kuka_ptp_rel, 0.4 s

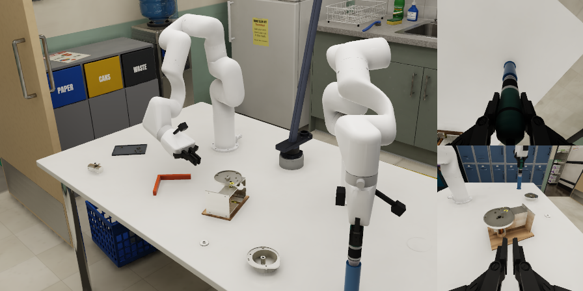R joints -13 8 10 146 79 75 -153, 404 -130 137, 0 95 -30, 100 0 0, 8. L joints 8 13 -44 108 11 62 80, 496 610 208, 0 0 -100, 86 51 1, 33. Camera 1446 1161 953, -61 -67 -42, -73 69 -5

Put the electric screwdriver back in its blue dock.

R: GRIP(9.0)
L: PTP_REL {A1 -0.09, A2 0.13, A3 0.05, A4 0.06, A5 0.21, A6 -0.07, A7 -0.21}
L: GRIP(59.5)
